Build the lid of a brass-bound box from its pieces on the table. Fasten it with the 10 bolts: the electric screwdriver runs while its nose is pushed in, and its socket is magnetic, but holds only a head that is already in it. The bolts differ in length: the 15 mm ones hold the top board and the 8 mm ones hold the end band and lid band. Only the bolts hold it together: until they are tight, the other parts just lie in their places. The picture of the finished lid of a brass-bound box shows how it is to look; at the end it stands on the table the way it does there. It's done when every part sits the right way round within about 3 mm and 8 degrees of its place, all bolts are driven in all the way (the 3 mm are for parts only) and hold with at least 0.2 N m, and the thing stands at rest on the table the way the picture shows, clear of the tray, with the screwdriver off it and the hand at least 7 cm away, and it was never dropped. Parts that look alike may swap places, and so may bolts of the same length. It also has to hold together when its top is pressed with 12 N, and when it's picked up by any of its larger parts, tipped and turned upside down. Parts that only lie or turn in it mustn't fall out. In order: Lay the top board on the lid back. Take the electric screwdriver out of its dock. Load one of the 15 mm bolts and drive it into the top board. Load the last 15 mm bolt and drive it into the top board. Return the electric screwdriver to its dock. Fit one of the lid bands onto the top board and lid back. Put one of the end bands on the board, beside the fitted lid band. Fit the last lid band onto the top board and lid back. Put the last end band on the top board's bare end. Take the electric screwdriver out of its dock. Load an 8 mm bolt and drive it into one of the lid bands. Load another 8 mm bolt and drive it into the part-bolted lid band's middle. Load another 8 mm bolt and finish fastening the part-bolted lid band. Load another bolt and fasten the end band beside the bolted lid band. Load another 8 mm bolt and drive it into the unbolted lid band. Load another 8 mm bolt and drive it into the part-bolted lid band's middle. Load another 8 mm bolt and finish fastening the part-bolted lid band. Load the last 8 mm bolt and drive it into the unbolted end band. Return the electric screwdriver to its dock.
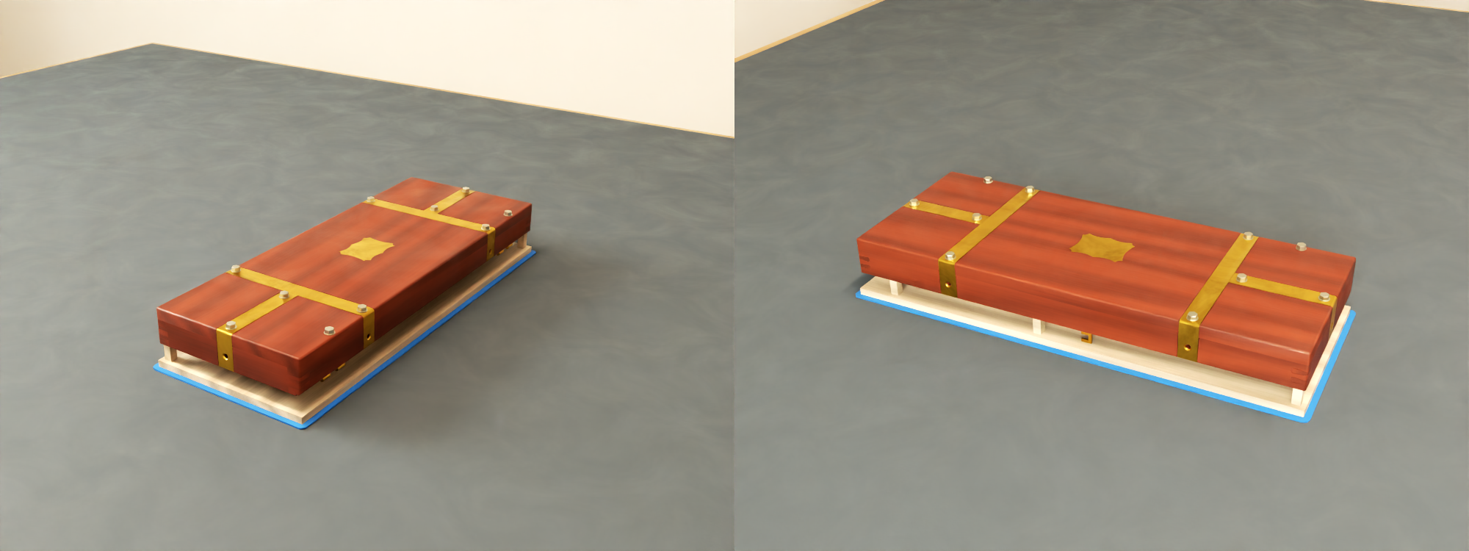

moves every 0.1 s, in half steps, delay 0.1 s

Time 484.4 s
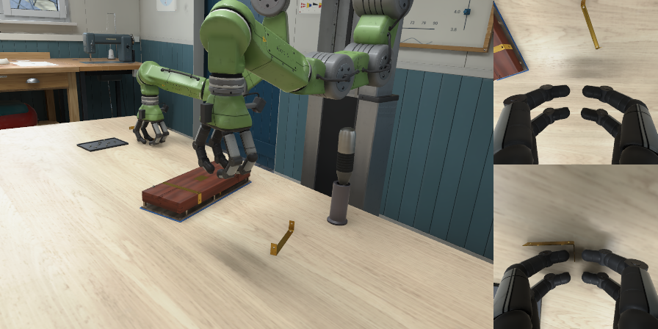C519 R419601607500600500587500450016t518484631i518516631m482516631r482484631e495544591 L495561421499600501565501424015t519516630i518484631m482484631r482516630e548520474

R501442508500524500500
R499432510500536500500
R497434513500548500500
R498446514498554499500
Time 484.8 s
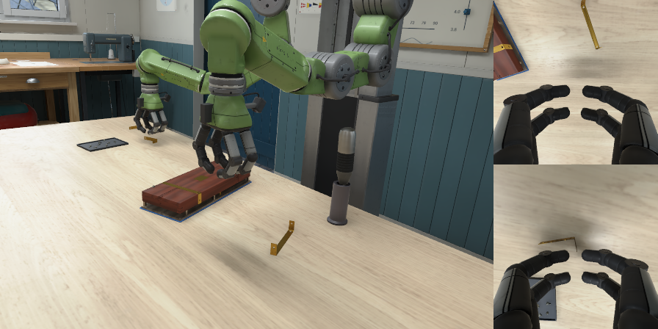C519 R419589608499600501577501436016t518484631i518516631m482516631r482484631e494540592 L495561421499600501565501424015t519516630i518484631m482484631r482516630e548520474

R497464516498556499500
R498482517501556498500
R497492519500558500500
R497496519500558500500e491496508
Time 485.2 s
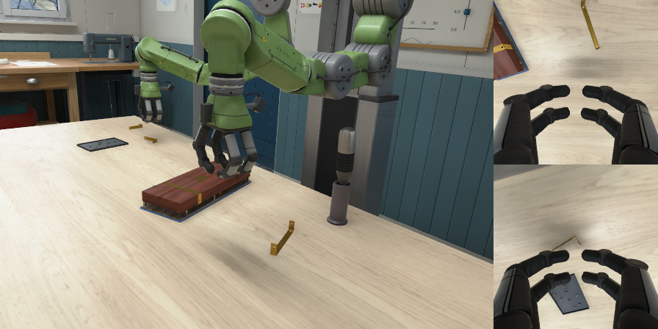C519 R418581611500600501545500411016t518484631i518516631m482516631r482484631e492534593 L495561421499600501565501424015t519516630i518484631m482484631r482516630e548520474

R498500517500556500500
R498502517500556500500
R497512519500558500500
R496528517500558500500
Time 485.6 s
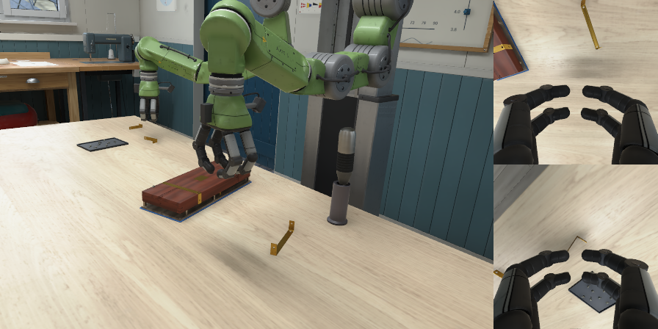C519 R417582615501600500503500400016t518484631i518516631m482516631r482484631e490533595 L495561421499600501565501424015t519516630i518484631m482484631r482516630e548520474

R497544516500554500500
R500556516500550500500
R502552513500540503500
R501536508500526503500
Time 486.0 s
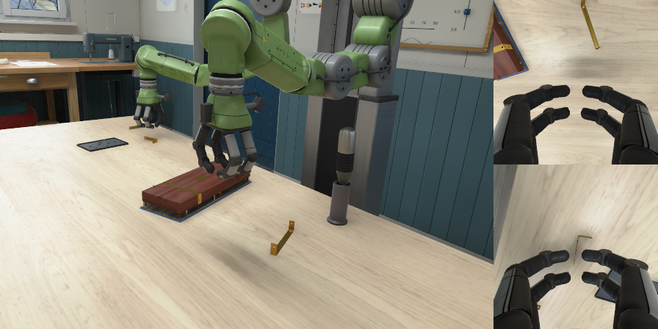C519 R416591619502600499462500407016t518484631i518516631m482516631r482484631e489534596 L495561421499600501565501424015t519516630i518484631m482484631r482516630e548520474

R502518504502514501500
R502506501
hold
hold
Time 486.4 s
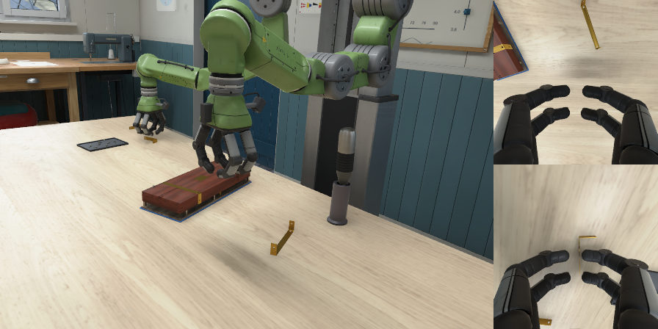C519 R416596620501600500450500413016t518484631i518516631m482516631r482484631e489536596 L495561421499600501565501424015t519516630i518484631m482484631r482516630e548520474

R503498500
hold
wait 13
R500504497
R498512496
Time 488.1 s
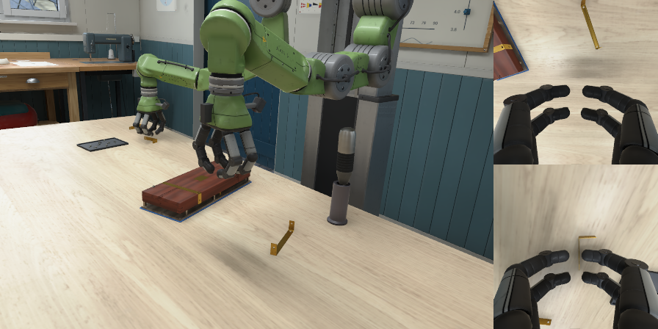C519 R416596620501600500451500413016t518484631i518516631m482516631r482484631e489536596 L495561421499600501565501424015t519516630i518484631m482484631r482516630e548520474

R500518494
R500520494
R500516497
R503510500
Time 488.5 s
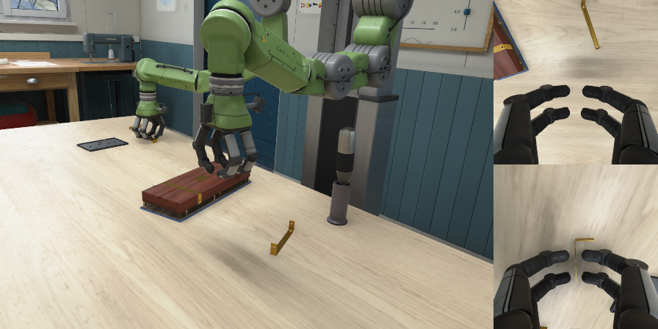C519 R415600619501600500451500413016t518484631i518516631m482516631r482484631e489537596 L495561421499600501565501424015t519516630i518484631m482484631r482516630e548520474

hold
R502500501
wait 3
R503498500t500503500i500498500m500498500r500502500
Rt500506500i500495500m500495500r500505500
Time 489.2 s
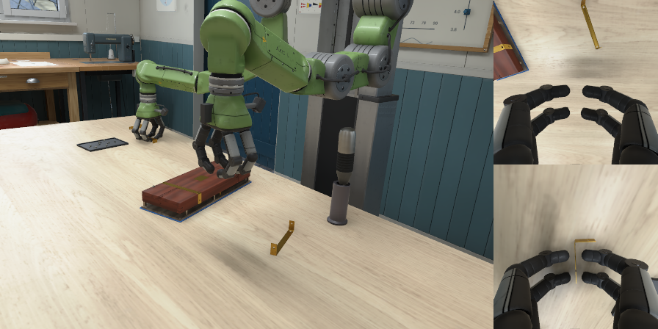C519 R415602619501600500451500413016t518484631i518516631m482516631r482484631e489537596 L495561421499600501565501424015t519516630i518484631m482484631r482516630e548520474

Ri500495500m500495500r500505500
Rt500504500i500495500m500495500r500505500
Rt500503500i500495500m500495500r500505500
Rt500503500i500495500m500495500r500505500
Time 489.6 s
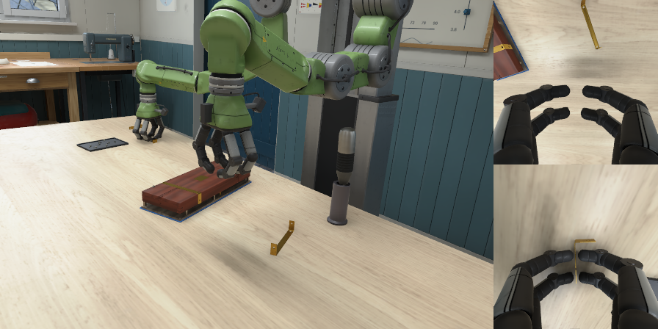C519 R415602619501600500451500413005t518490631i518511631m482511631r482490631e489537596 L495561421499600501565501424015t519516630i518484631m482484631r482516630e548520474

Rt500504500i500495500m500495500r500505500
Rt500504500i500496500m500495500r500504500
Rt500500499i500497498m500497498r500503498
Rt500502497i500494496m500495496r500505496
Ri500494495m500494495r500506495
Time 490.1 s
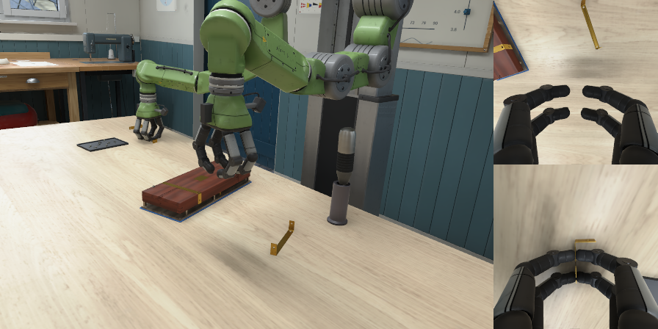C519 R415601619501600500451500413000t518493632i518507632m482507632r482493632e489537596 L495561421499600501565501424015t519516630i518484631m482484631r482516630e548520474

Rm500495496
Ri500496497r500505497
hold
Ri500496498
hold
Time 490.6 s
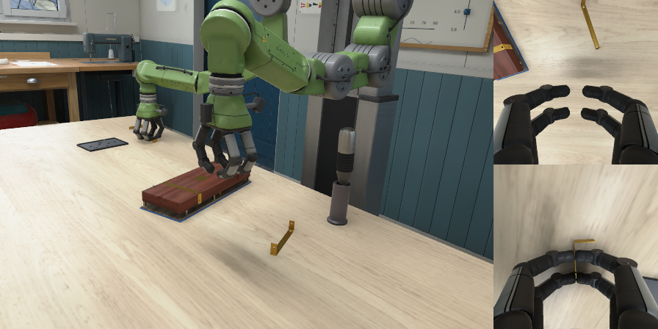C519 R415602619501600500451500413000t518493630i518506630m482506630r482494630e489537596 L495561421499600501565501424015t519516630i518484631m482484631r482516630e548520474

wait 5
R503496500
R503492500
R503482500
R501472498m500495498
R501466498
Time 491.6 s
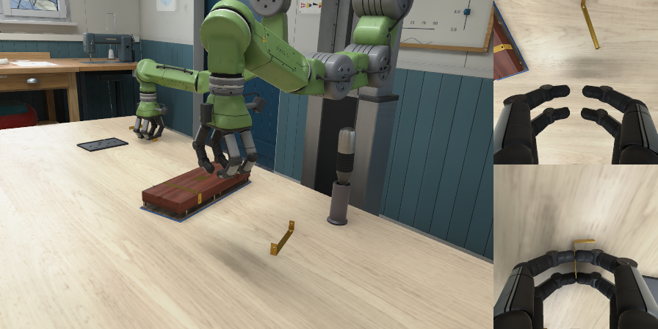C519 R415600619501600500451500413000t518493630i518506630m482506630r482494630e489537596 L495561421499600501565501424015t519516630i518484631m482484631r482516630e548520474

R502464501
R503468503m500495497
R503476500
R503486500
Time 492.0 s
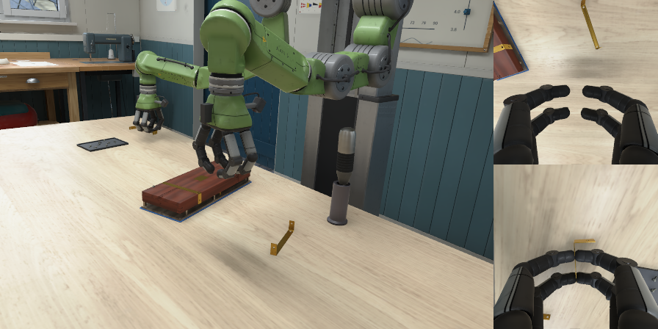C519 R415593619500600500451500413000t518493630i518506630m482506630r482494630e489534596 L495561421499600501565501424015t519516630i518484631m482484631r482516630e548520474

hold
hold
R500498500
hold
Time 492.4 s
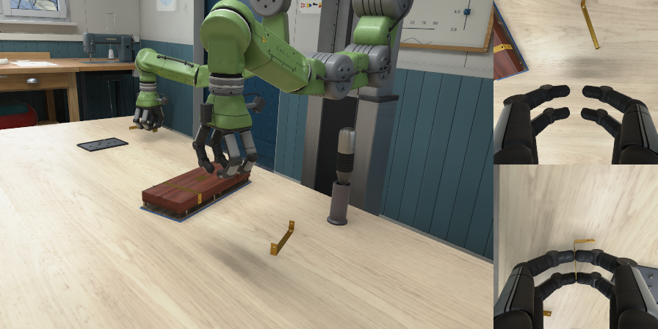C519 R415591619501600500451500413000t518493630i518506630m482506630r482494630e489534596 L495561421499600501565501424015t519516630i518484631m482484631r482516630e548520474

hold
B500503500
B500515500
B500530500
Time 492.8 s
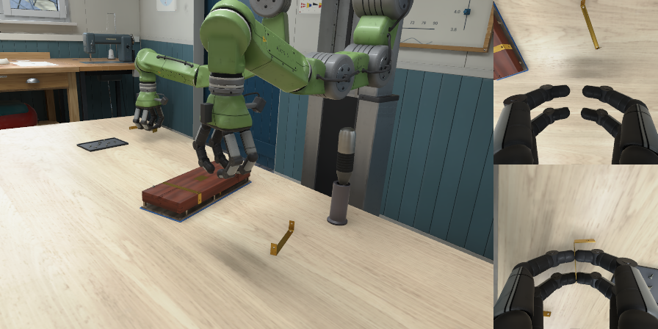C519 R415592619501600500451500413000t518493630i518506630m482506630r482494630e489534596 L496561421500600501565501424015t519516630i518484631m482484631r482516630e548520474

B500543500
B500551501
B499551501
B499542500
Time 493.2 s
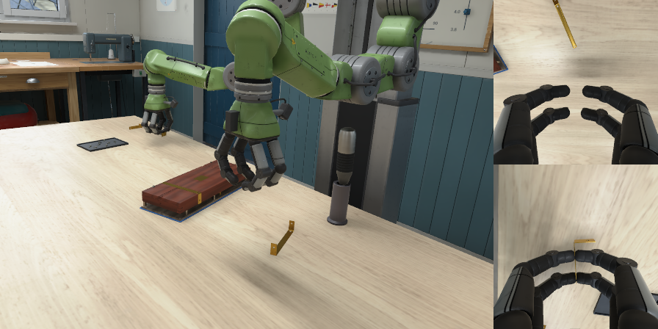C519 R428591603500600500451500413000t518493630i518506630m482506630r482494630e500534583 L509561405499600501565501424015t519516630i518484631m482484631r482516630e559520460

B500527500
hold
hold
hold
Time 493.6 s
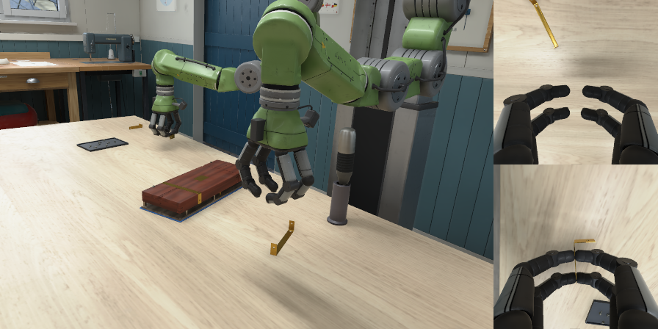C519 R434591595500600500451500413000t518493630i518506630m482506630r482494630e508534573 L516562398499600501565502424015t519516630i518484631m482484631r482516630e567520451

hold
hold
hold
hold
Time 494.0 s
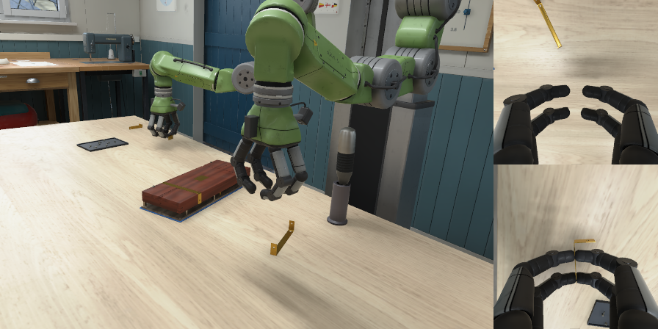C519 R434592597501600500451500413000t518493630i518506630m482506630r482494630e508534574 L514561399499600501565501424015t519516630i518484631m482484631r482516630e567520452

hold
hold
hold
hold
